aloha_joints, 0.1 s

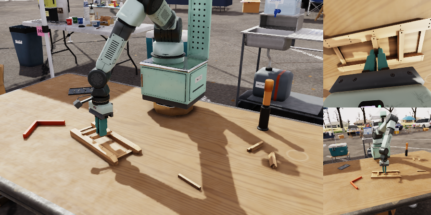R joints -20 58 -31 112 68 27 133, 447 -72 50, 6 -2 -100, -27 -96 0, 11. Camera 1232 675 616, -78 -47 -40, -52 86 0
[-0.344, 1.013, -0.544, 1.954, 1.195, 0.470, 2.314, 0.11]

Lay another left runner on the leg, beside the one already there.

[-0.339, 1.016, -0.535, 1.957, 1.205, 0.461, 2.304, 0.08]
